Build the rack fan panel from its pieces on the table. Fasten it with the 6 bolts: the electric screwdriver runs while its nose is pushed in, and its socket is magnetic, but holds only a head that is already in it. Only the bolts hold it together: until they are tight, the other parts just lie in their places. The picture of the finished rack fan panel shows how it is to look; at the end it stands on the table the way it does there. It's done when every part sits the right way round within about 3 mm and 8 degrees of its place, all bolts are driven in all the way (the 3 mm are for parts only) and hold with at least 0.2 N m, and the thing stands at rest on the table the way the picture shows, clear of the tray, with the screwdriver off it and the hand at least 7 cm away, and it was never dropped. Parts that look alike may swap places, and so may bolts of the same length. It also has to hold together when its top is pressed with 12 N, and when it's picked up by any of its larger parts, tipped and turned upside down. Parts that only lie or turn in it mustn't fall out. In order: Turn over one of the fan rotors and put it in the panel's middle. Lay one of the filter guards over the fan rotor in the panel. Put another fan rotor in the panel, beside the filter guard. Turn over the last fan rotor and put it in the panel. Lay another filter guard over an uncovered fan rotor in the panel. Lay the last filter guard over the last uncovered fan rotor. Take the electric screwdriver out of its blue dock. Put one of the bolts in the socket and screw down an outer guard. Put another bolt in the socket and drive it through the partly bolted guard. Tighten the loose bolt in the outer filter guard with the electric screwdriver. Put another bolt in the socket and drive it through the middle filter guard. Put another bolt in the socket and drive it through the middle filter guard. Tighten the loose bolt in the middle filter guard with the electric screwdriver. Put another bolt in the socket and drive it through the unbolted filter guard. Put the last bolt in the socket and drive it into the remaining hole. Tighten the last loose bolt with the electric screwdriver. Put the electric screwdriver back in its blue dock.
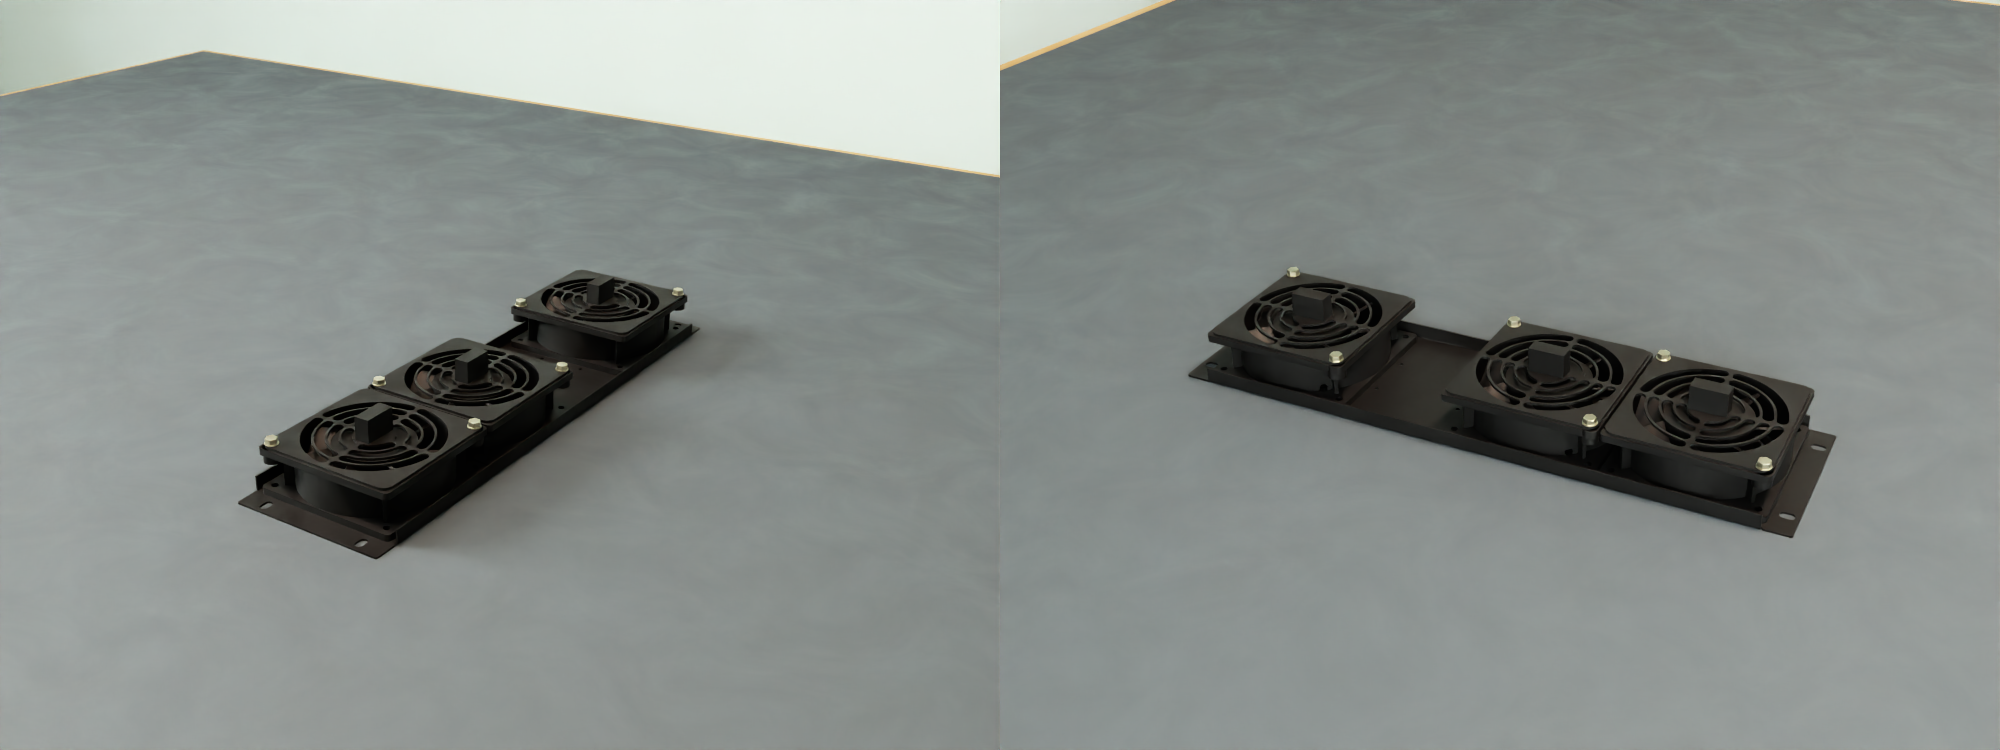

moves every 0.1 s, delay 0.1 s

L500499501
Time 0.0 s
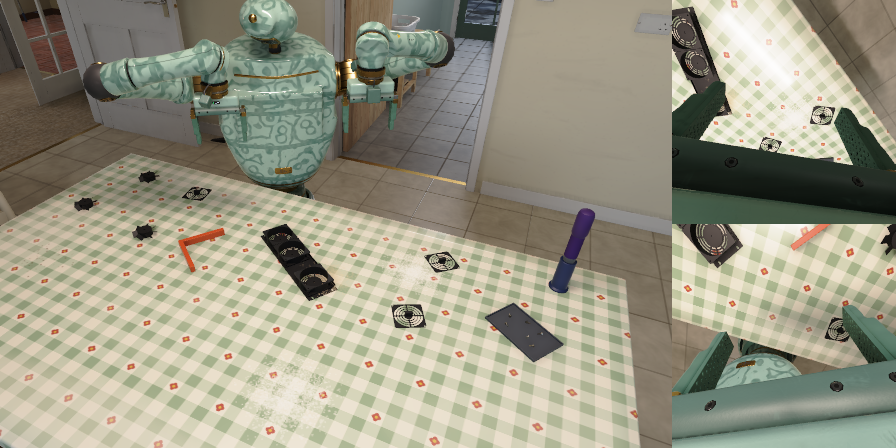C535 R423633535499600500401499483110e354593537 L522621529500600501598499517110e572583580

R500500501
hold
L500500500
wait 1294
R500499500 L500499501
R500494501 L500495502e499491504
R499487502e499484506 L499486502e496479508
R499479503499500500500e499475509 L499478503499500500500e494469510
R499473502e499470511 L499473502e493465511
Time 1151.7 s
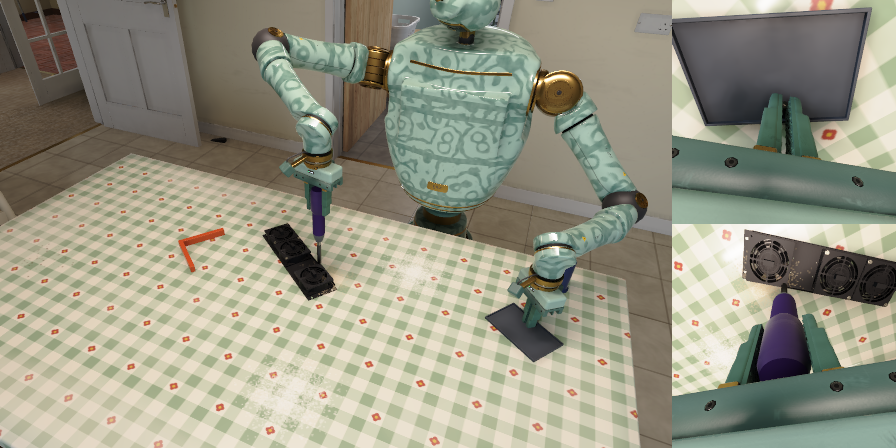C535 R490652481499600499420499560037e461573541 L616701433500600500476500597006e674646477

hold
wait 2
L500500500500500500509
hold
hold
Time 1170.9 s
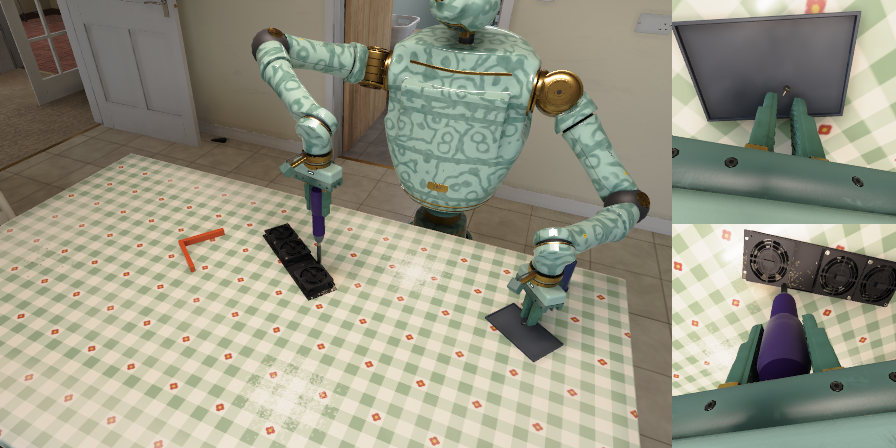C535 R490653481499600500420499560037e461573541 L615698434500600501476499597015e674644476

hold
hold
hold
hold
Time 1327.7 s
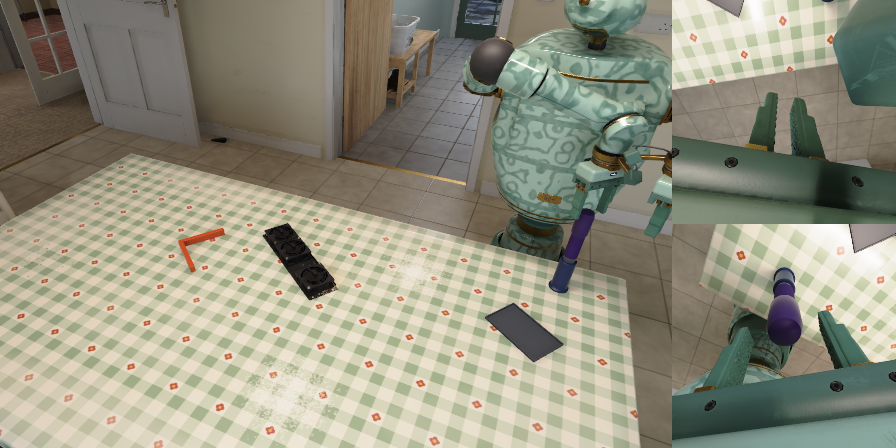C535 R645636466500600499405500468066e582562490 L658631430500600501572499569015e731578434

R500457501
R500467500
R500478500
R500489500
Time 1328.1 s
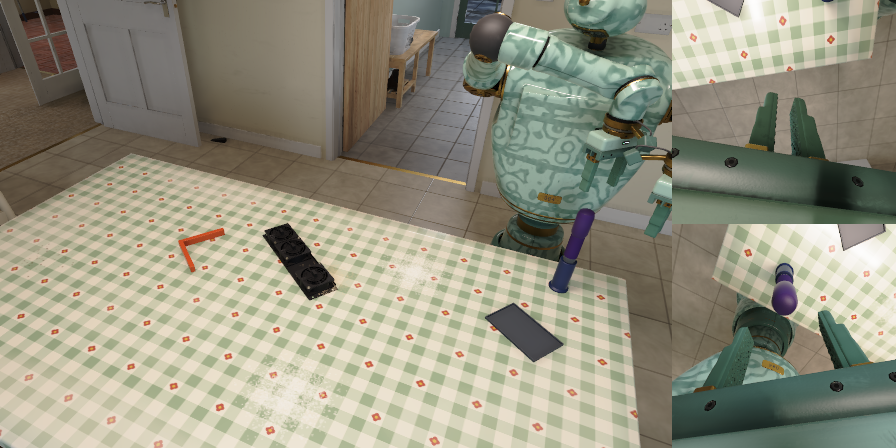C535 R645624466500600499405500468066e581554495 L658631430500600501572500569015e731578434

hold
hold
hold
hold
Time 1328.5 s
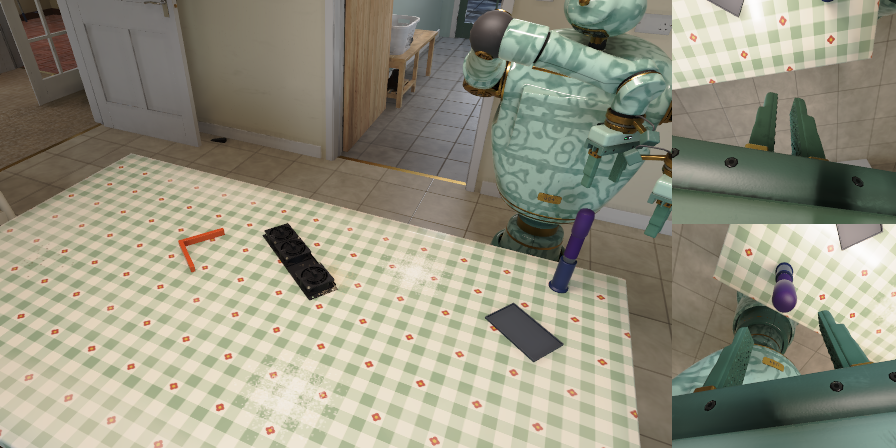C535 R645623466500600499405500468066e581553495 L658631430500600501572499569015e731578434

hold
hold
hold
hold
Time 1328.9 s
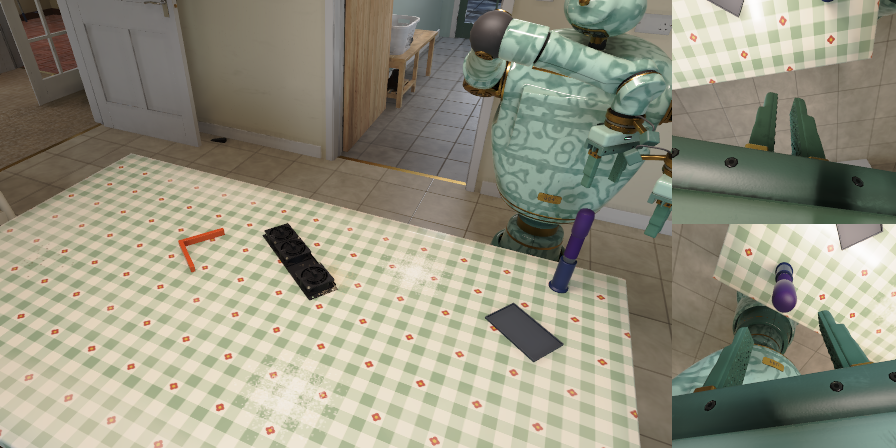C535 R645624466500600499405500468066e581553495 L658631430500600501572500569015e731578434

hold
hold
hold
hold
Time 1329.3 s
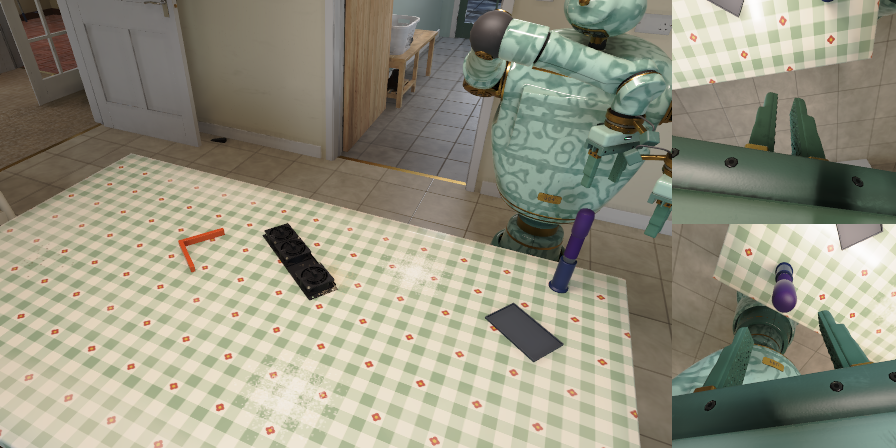C535 R645624466500600499405500468066e581553495 L658631430500600501572500569015e731578434

done
